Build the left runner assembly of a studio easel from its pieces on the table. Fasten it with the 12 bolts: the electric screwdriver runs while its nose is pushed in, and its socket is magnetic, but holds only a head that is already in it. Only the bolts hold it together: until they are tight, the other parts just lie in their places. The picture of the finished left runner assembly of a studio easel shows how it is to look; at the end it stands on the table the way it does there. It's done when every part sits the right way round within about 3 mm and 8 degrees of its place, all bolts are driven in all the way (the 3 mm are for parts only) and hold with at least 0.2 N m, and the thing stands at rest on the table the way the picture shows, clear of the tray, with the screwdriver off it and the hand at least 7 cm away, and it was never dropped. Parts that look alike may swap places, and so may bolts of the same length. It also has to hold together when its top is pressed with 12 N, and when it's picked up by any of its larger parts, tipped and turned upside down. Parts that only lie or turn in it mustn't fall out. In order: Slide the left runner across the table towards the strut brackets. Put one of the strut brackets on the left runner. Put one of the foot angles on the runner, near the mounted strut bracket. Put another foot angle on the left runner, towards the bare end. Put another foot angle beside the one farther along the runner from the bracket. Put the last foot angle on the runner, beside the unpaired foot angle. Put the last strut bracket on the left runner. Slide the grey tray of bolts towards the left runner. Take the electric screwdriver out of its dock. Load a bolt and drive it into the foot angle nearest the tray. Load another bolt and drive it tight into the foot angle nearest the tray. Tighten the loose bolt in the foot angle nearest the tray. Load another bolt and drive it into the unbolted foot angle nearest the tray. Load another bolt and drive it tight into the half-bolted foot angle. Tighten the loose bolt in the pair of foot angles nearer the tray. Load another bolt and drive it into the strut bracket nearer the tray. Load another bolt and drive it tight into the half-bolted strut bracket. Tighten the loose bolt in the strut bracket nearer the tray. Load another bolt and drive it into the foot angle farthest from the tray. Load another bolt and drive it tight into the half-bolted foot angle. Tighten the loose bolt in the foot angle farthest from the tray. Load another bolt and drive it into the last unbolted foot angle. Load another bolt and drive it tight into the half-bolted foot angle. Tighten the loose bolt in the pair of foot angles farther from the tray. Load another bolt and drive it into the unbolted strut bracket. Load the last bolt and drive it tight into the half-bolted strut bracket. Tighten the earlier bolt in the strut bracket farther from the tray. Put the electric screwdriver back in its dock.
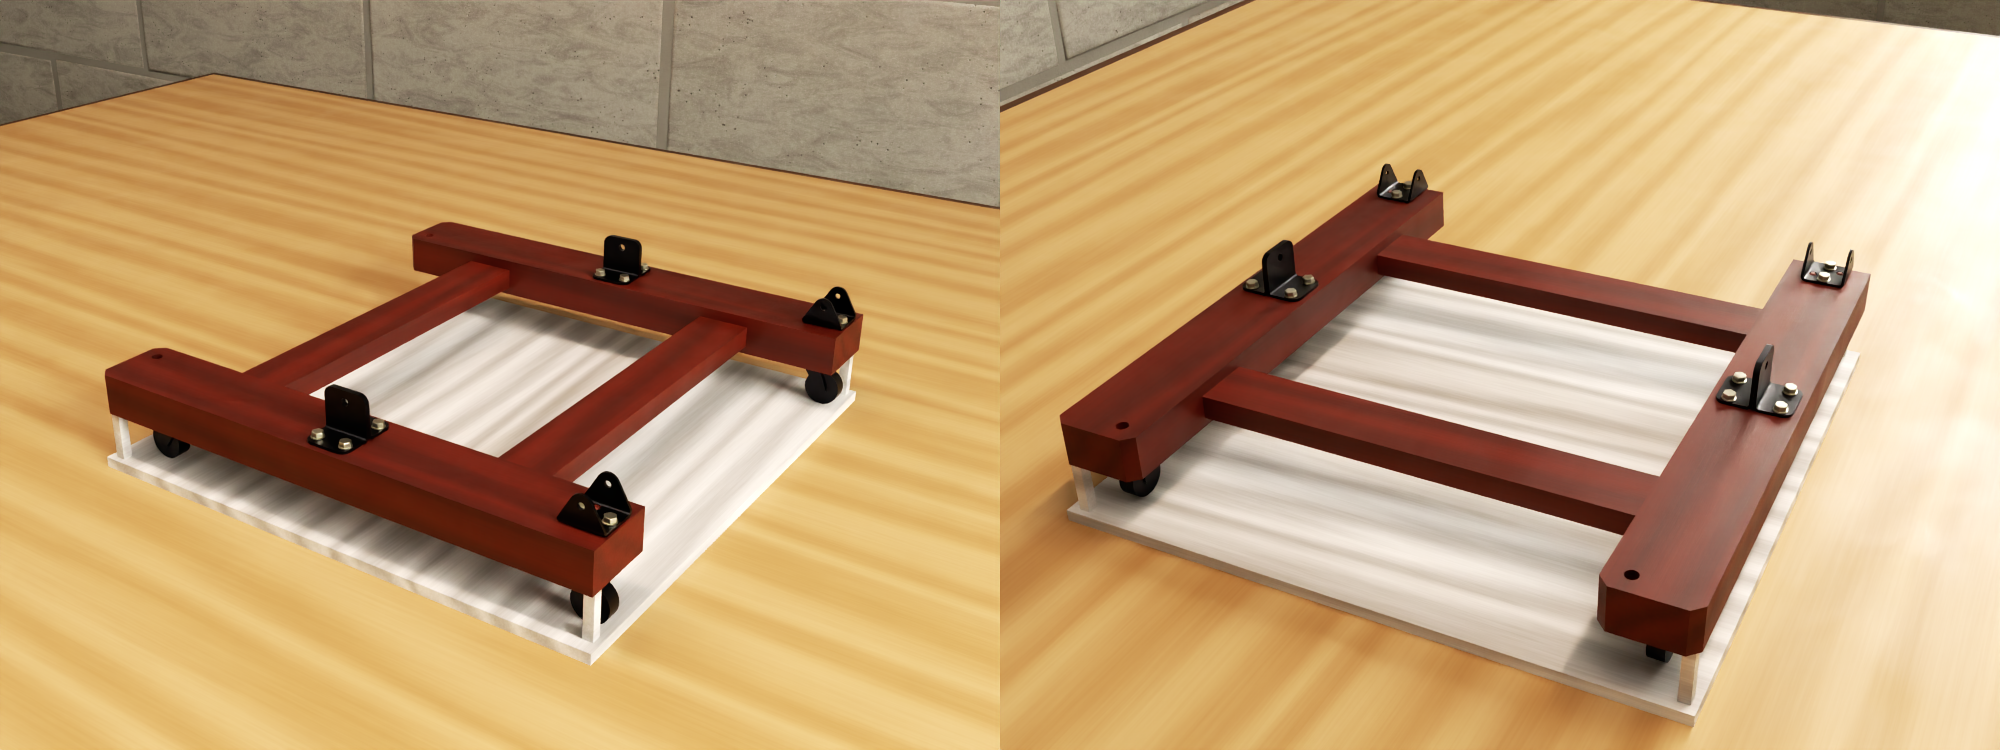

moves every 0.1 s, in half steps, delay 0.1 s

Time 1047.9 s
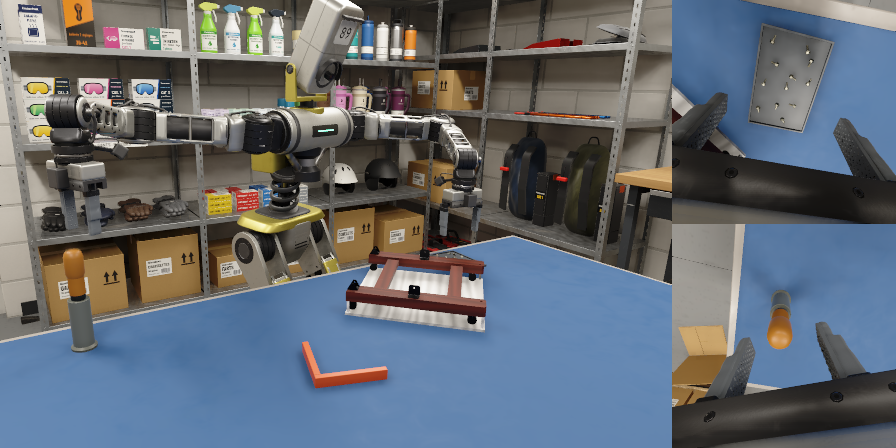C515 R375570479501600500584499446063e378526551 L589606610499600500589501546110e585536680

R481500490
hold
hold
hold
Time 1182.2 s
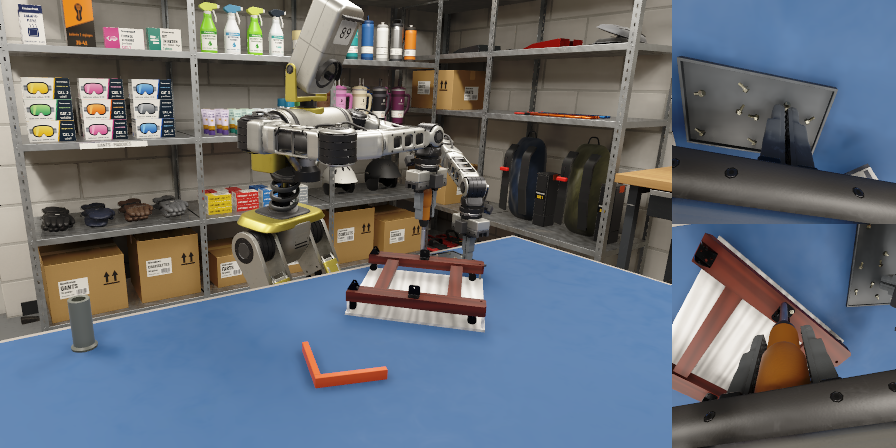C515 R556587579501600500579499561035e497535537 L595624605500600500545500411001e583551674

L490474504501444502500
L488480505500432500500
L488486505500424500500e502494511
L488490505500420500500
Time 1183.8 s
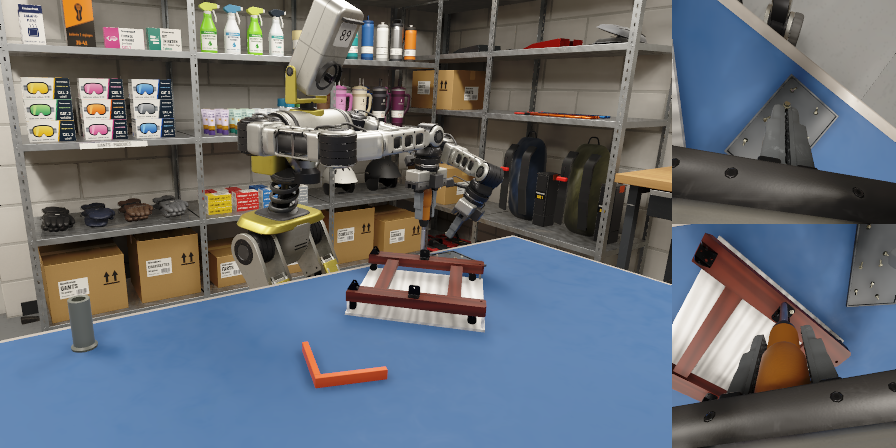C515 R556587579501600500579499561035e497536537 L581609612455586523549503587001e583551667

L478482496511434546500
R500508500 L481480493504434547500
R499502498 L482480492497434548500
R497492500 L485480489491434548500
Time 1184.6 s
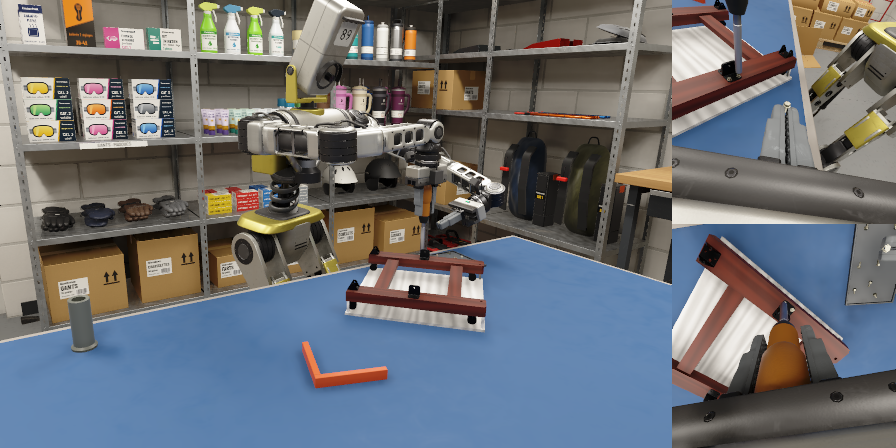C515 R556583579501600500579499561035e497533537 L572600608417533455453501588001e578563689

R495450531 L444512454495482512500
R493454546 L437516449
R492460552 L441516451
R493472546 L454514463
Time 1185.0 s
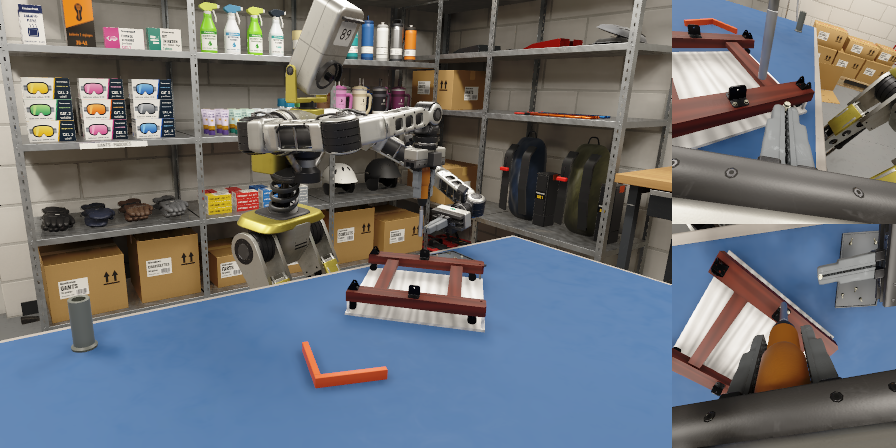C515 R555572586501600500579500561035e499528540 L560602598422521441440499580001e574569693

R495482531 L472508480
R498492515 L486504491
hold
hold
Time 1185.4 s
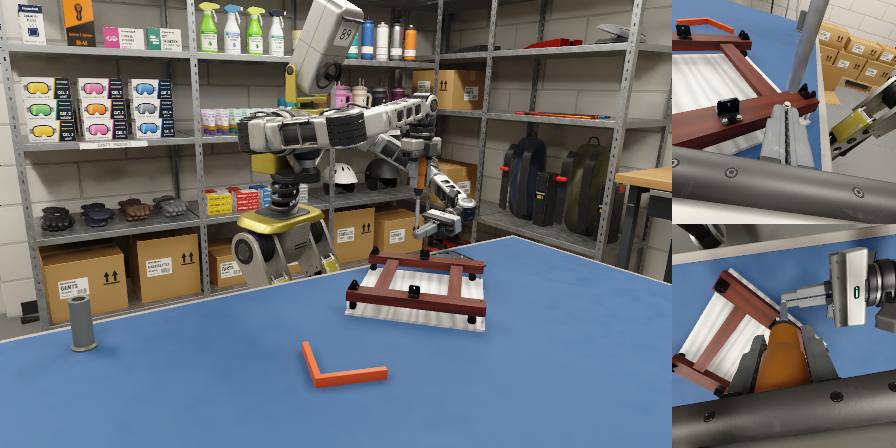C515 R554568593500600500579500561035e502525544 L553604593422522441440499580001e574571690

hold
hold
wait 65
R499502498
R497508497
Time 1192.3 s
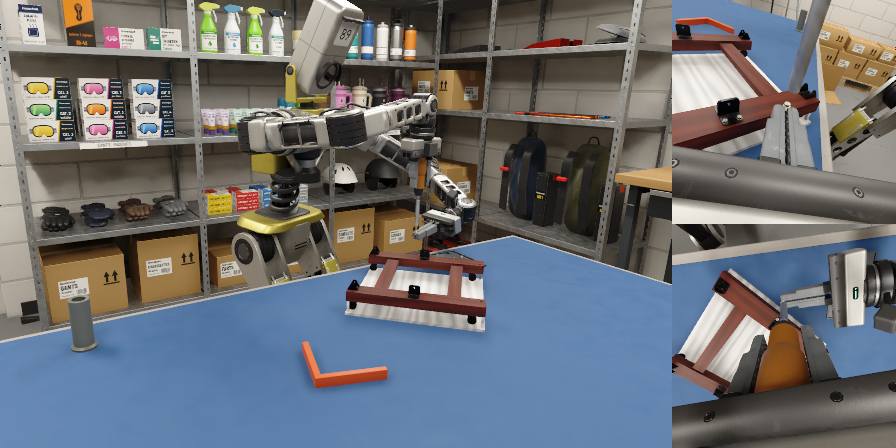C515 R554568593500600500579500561035e502525544 L553604593422522441440500580001e574571690

R498514494
R499516496
R499512498 L500498500
R498508501
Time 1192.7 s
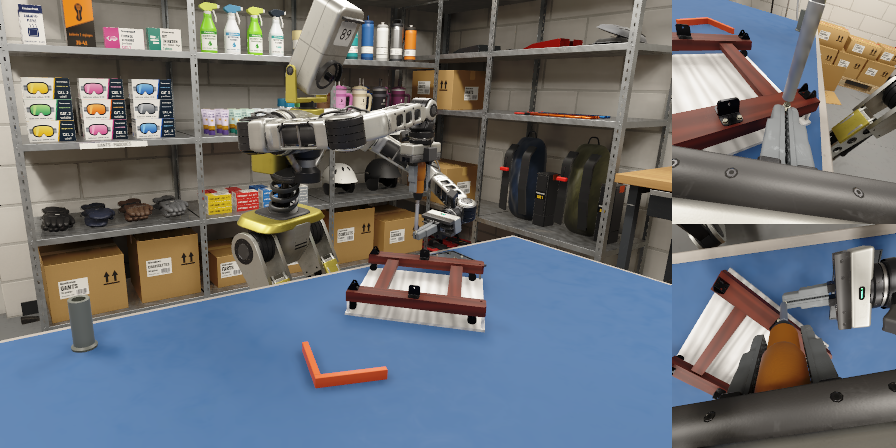C515 R554572592500600500579500561035e501527543 L553604593422522441440499580001e574571690

R498506501
R500506500
R500506500
R498506501
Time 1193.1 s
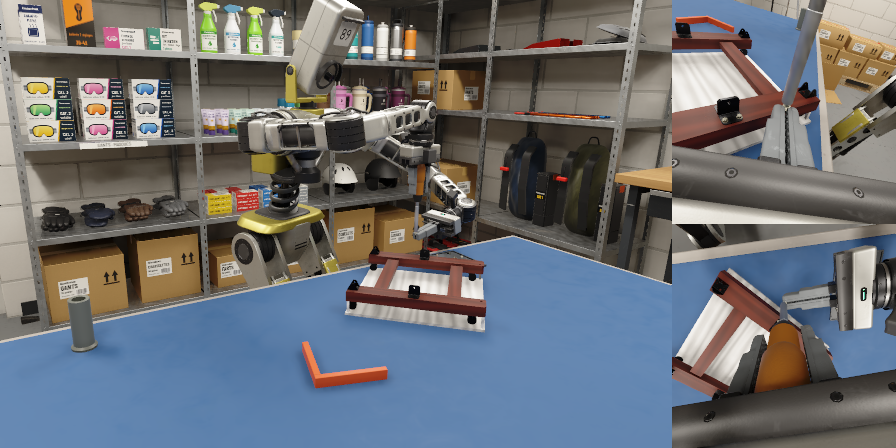C515 R553573592500600500579499561035e501528543 L553604593422522441440499580001e574571690

R498506501
R500508500
R500508500
R498508501
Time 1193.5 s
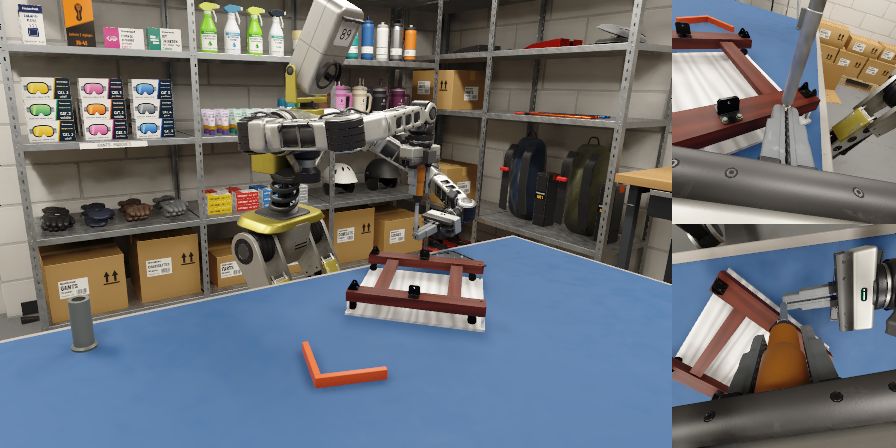C515 R553573592500600500579499561035e501528543 L553604593422523441440499580001e574571690

R500510503
hold
R500512500
hold
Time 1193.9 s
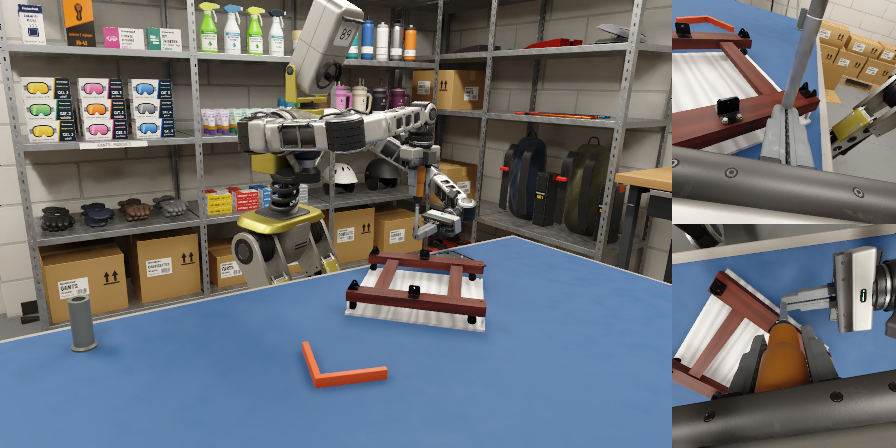C515 R554574593501600500579499561035e502528543 L553604593422522441440499580001e574571690

R498506501
R498502501
R500498500
R500496500
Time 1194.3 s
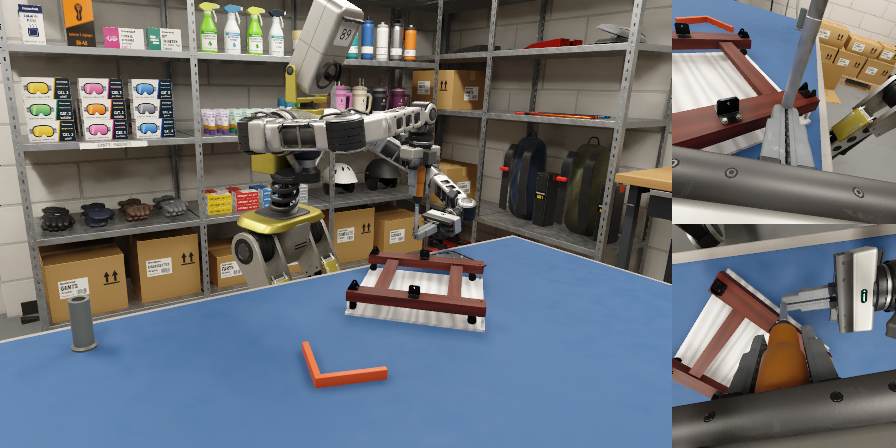C515 R554573593501600500579500561035e502528543 L553604593422522442440500580001e574571690

hold
hold
hold
hold
hold
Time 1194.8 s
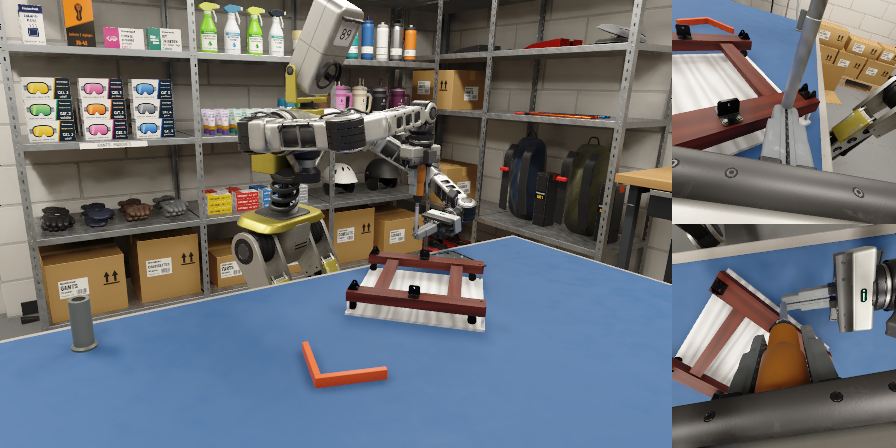C515 R554573593501600500579500561035e502528543 L553604593422522441440500580001e574571690

hold
hold
hold
hold
hold
hold
hold
hold
R500500500
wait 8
L500500500498500501514
L500500500498500501509
hold
